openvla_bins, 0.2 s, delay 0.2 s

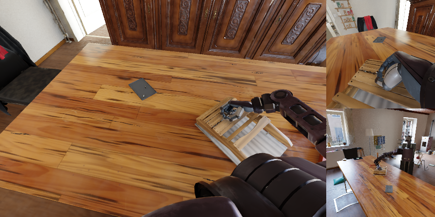R 254 42 598, -57 76 31, -59 -64 49, 0, tips 15 33 90, 16 45 91, 6 37 57, -8 35 51, -18 34 46. Base. Head -24 53. Camera 576, 0 -60 -80

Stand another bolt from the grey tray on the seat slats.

128 128 128 128 128 128 15 127 128 128 128 128 128 128 128 130 128 127 129 128 128 130 128 128 128 128 128
